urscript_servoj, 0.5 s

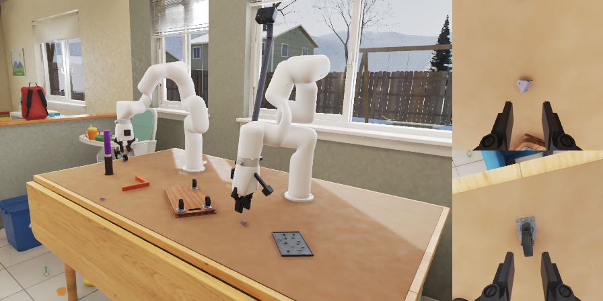R joints -21 12 -47 132 14 41 24, 231 -745 89, 0 0 -100, -98 20 0, 32. L joints -12 0 13 145 9 35 83, 448 307 78, 0 -9 -100, 100 -1 0, 35. Camera 1305 929 500, -76 -62 -21, -64 77 2
servoj([-0.3698, 0.2135, -0.8142, 2.2979, 0.2402, 0.7100, 0.4188]) # right
rq_move(163) # right
servoj([-0.2009, 0.0011, 0.2279, 2.5314, 0.1658, 0.6161, 1.4492]) # left
rq_move(156) # left

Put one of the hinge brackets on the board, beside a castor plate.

servoj([-0.1932, -0.0234, 0.2315, 2.6030, 0.2039, 0.4902, 2.0944]) # left
